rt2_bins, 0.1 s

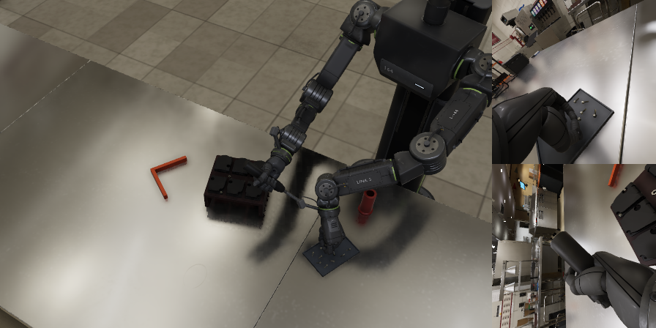R 733 -51 224, 72 65 24, 62 -45 -65, 0, tips 30 55 85, 16 30 60, 4 28 59, -7 25 56, -18 24 55. L 654 132 18, 12 -7 -99, -41 -91 1, 0, tips 14 -34 90, 16 -44 91, 5 -37 57, -8 -35 51, -18 -34 46. Base. Camera 1361 515 1326, -45 -46 -76, -71 71 0

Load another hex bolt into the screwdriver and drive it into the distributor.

0 128 128 128 128 128 128 255 128 128 128 128 128 128 128 128 128 128 128 128 128 128 128 124 124 129 119 120 119 255 128 128 128 128 128 128 128 128 128 128 128 128 128 128 128 128 128 128
